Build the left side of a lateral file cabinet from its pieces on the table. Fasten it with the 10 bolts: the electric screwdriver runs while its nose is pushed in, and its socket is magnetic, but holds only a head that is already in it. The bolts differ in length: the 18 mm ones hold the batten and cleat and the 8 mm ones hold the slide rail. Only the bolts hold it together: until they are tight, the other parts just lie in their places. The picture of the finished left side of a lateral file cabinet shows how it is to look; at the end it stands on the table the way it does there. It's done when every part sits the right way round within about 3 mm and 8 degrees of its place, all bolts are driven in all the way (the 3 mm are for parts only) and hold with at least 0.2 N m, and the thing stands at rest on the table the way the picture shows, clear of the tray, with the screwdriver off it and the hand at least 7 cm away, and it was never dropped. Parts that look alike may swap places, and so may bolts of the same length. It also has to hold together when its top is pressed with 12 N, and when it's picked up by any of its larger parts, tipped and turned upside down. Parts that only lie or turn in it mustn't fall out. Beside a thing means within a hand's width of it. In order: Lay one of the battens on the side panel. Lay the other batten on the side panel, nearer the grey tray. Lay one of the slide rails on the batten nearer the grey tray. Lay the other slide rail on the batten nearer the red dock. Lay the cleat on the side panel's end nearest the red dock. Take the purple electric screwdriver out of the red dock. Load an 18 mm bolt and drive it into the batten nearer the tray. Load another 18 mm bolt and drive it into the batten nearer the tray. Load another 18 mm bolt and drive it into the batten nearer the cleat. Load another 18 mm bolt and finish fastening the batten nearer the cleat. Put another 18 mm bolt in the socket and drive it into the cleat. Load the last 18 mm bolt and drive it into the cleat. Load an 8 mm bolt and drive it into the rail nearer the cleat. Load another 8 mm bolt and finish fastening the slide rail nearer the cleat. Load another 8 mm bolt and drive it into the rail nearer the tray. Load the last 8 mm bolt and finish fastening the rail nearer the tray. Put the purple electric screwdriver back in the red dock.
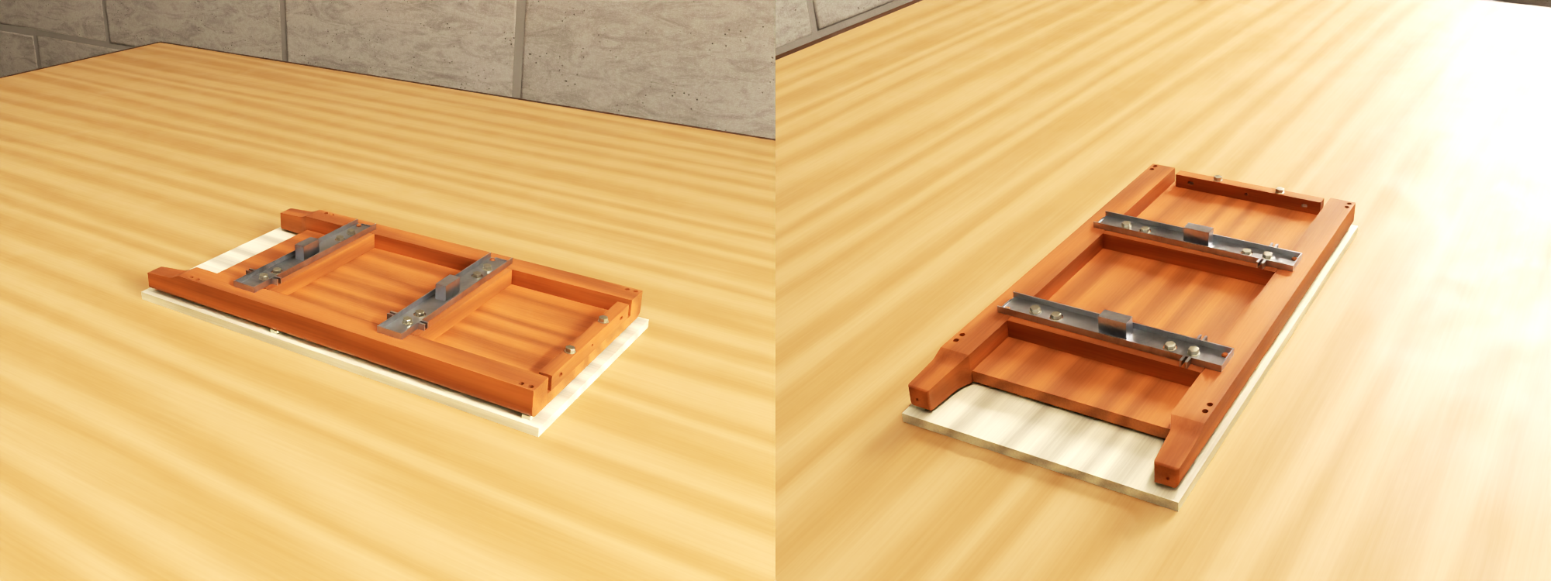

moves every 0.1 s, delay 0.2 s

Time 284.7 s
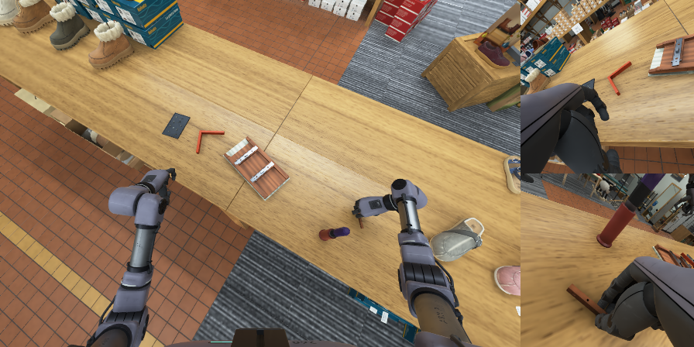C569 R611717285500600500401500485006t515534625i521555627m505554626r489540566l473537559e600635228 L411678306500600500500500400026t516482608i523425610m505456574r489460566l473462559e413647202 E500569

Rr500500497l500500497
Ri500494498m500494497r500500497
Rr500500497l500500498
Rl500500498
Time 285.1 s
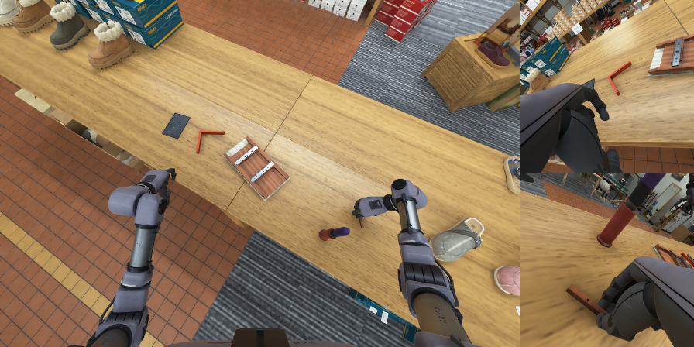C569 R611717285500600500401500485004t515536624i521555625m505554625r489540563l473537557e600635228 L411678306500600500500500400026t516482608i523425610m505456574r489460566l473462559e413647202 E500569

Rr500501497l500500498
Rl500500498
Rr500501497l500501498
Rl500501498
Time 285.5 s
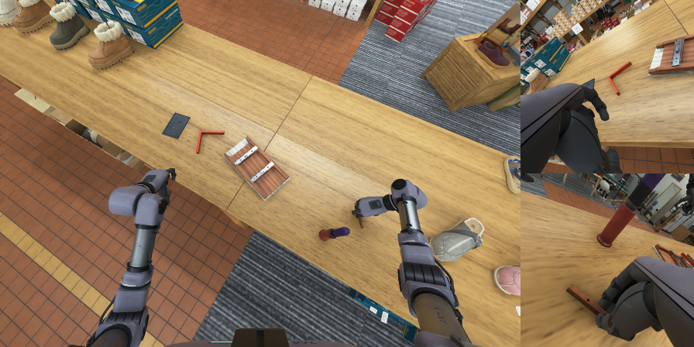C569 R611717285500600500401500485004t515536624i521555625m505554625r489540560l473537555e600635228 L411678306500600500500500400026t516482608i523425610m505456574r489460566l473462559e413647202 E500569

Rr500501498l500501498
hold
Rr500501499l500501499
hold
Rl500501499
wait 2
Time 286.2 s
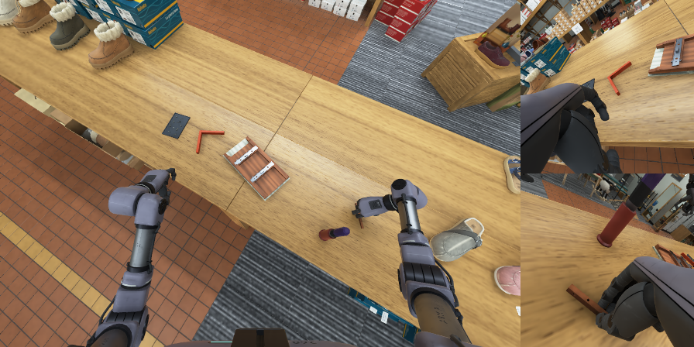C569 R611717285500600500401500485004t515536624i521555625m505554625r488543556l472540551e600635228 L411678306500600500500500400026t516482608i523425610m505456574r489460566l473462559e413647202 E500569

Rl500501500
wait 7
Rt502511497
hold
hold
hold
hold
hold
